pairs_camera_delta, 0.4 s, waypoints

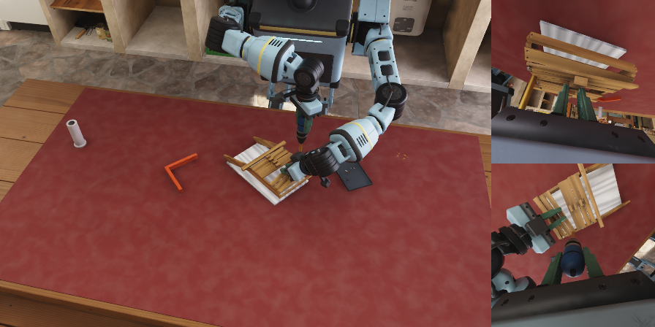R 186 -124 1444, 2 67 75, -45 -66 60, 36. L 139 18 1520, -46 10 88, -72 53 -44, 17. Base. Camera 1241, -3 -67 -74

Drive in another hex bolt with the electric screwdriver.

R: position x=+1 y=+4 z=+2 rotation rx=-0.6 ry=+0.6 rz=-0.6 grip=-10 | L: position x=-2 y=-1 z=+3 rotation rx=+0.4 ry=-0.1 rz=+0.8 grip=-7 | base forward=+0 left=+0 turn_left=+0.0
